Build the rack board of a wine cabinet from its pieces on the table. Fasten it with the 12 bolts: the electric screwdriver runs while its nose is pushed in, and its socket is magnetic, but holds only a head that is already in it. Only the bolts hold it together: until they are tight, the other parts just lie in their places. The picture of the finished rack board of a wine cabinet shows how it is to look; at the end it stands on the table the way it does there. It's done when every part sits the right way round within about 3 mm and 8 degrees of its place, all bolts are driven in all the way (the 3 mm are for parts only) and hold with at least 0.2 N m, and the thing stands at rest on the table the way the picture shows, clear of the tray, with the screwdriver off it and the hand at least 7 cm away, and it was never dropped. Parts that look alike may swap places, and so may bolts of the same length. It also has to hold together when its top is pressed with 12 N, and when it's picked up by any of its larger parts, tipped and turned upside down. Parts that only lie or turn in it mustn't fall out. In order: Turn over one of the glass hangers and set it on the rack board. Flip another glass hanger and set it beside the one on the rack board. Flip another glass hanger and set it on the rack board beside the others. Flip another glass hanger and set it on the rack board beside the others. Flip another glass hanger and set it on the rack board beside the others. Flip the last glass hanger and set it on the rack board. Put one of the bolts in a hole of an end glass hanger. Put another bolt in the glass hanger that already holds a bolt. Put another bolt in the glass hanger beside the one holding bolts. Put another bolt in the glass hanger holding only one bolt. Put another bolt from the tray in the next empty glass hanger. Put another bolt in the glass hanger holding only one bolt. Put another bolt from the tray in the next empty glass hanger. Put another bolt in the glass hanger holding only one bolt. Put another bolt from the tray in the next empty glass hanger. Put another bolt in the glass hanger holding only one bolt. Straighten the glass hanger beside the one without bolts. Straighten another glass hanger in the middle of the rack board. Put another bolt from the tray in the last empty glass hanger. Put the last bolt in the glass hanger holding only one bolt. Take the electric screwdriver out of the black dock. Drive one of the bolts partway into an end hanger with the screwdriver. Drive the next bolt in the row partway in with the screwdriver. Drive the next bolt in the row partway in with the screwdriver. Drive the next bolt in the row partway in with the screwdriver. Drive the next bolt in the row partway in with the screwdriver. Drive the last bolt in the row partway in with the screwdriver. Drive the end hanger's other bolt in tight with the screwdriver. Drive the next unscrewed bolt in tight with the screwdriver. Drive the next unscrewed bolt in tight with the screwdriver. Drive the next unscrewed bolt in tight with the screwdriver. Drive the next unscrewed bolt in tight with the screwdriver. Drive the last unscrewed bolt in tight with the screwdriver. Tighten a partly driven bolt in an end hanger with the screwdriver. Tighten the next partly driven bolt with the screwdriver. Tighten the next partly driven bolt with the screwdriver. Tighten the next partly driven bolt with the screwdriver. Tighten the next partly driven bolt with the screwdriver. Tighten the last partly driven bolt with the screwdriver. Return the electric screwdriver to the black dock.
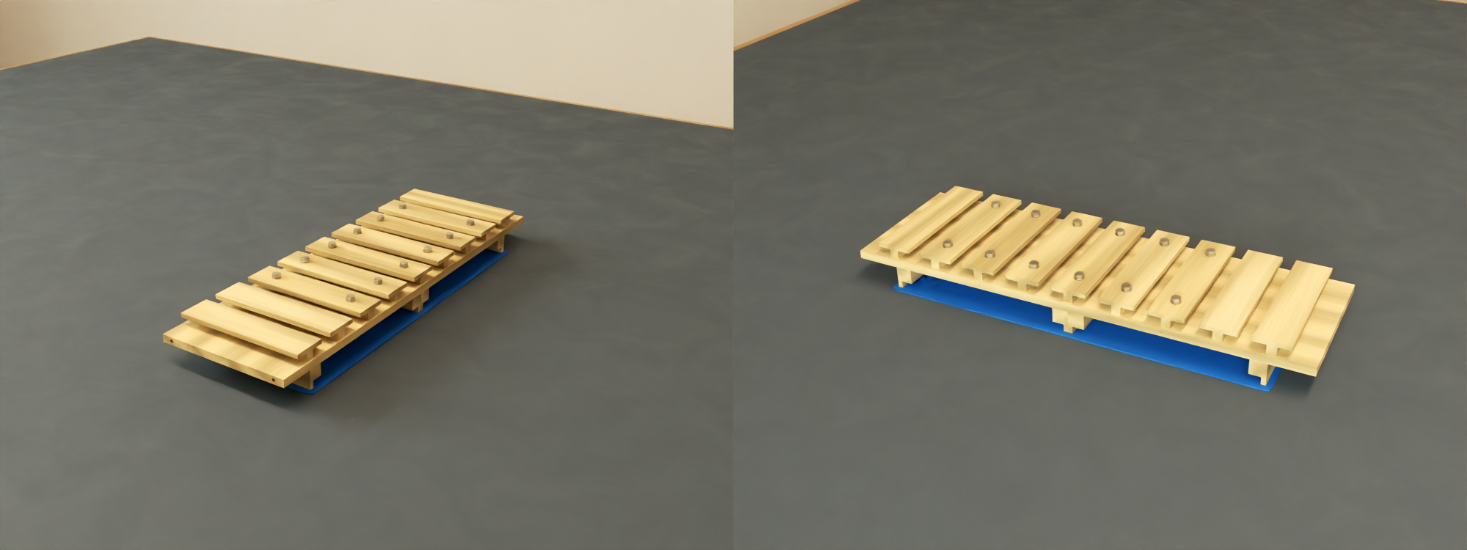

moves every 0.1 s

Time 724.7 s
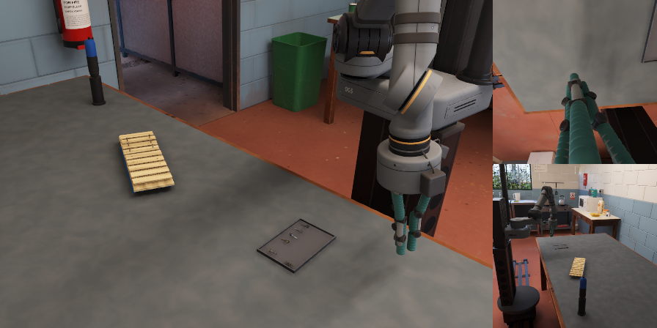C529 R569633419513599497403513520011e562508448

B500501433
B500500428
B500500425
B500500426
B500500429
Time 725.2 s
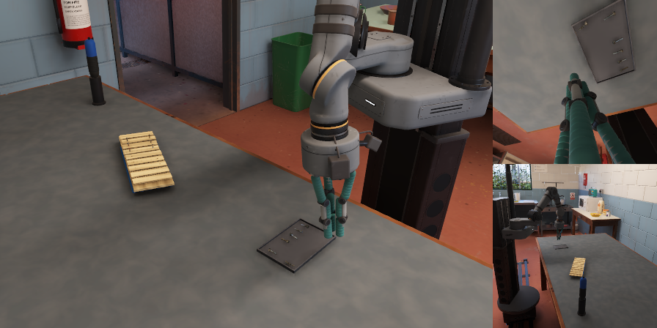C529 R538633431512599494412514546011e539508461

B500500435
B500500444
B500500455
B500500467
B500500480
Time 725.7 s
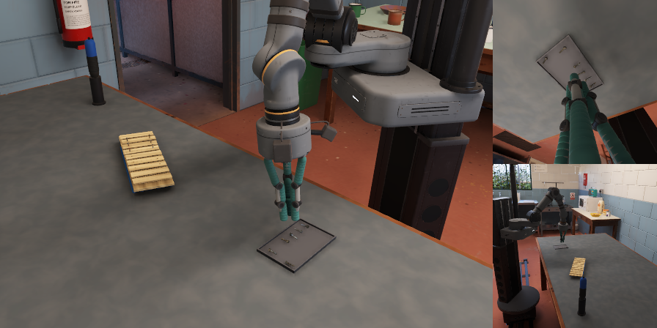C529 R521633443511599492421514560011e525508474

hold
hold
hold
hold
hold
hold
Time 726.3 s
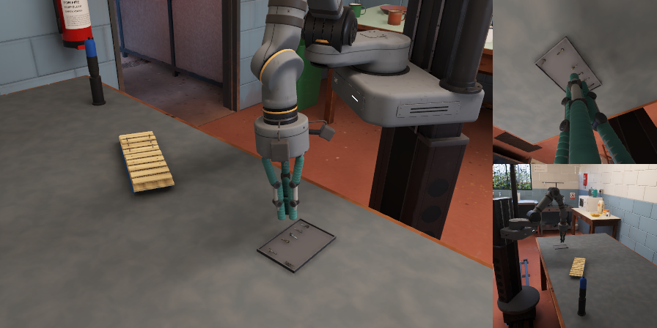C529 R520633444511599492422514561011e525508475

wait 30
R500503500
R501510499500502500500
R501517498500504500500
R501522498500504500500
R501522498500504500500
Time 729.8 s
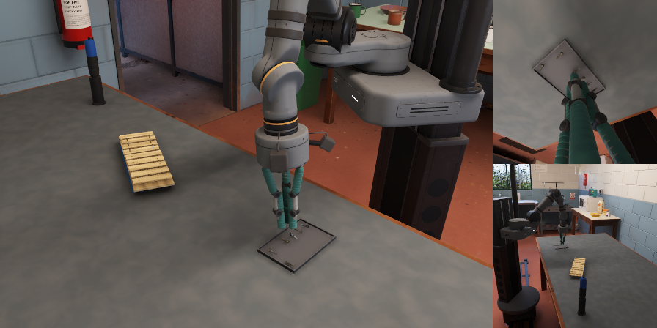C529 R521640443511599492424513564011e523513471

R501518498500504501500
R501513499500503501500
hold
hold
hold
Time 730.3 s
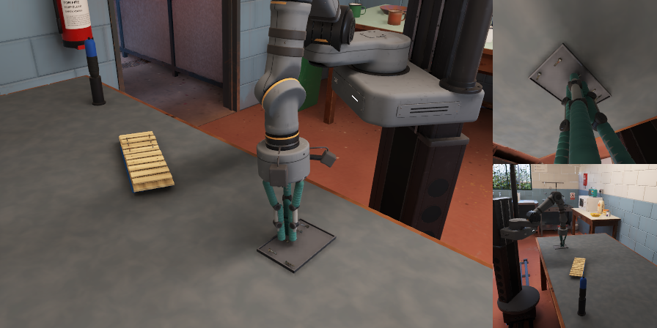C529 R521646443509599492427513567011e523517468

R500500500
hold
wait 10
R499500498
R499499496
hold
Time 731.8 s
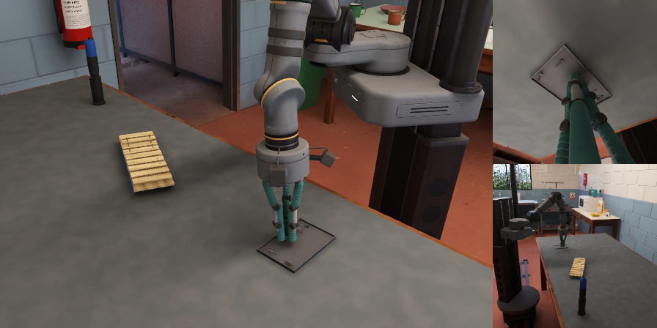C529 R521646442510599492427513567011e523517468

hold
R499500500
hold
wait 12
R500500501
R501501501
